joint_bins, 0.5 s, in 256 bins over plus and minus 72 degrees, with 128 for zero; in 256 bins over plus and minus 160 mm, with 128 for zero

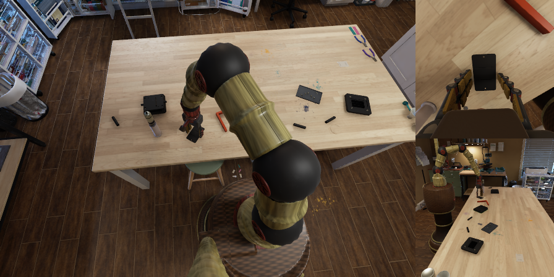R joints -24 23 46 86 0 24 60, 508 217 29, 0 0 -100, -58 -81 1, 67. Torso joints 249. Base. Camera 38 189 958, 41 -4 -91, -9 -100 0

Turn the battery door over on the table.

129 128 129 128 130 126 125 130 128 128 128 128
